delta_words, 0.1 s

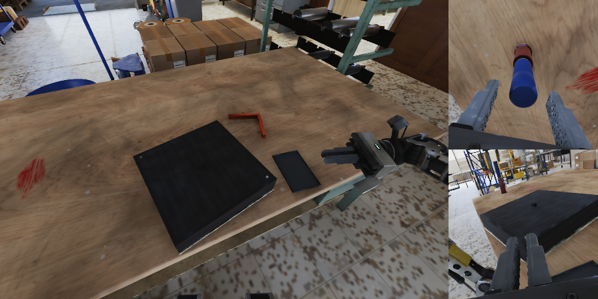R 265 369 306, -99 10 -1, -1 0 100, 10. L -690 272 128, 0 100 0, 17 0 99, 56. Base. Head -1 48. Camera 1269, 0 75 67, 100 0 0

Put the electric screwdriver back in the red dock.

R right 0 open 1 L right 1 up 23 away 1 tipaway 0 B500500500
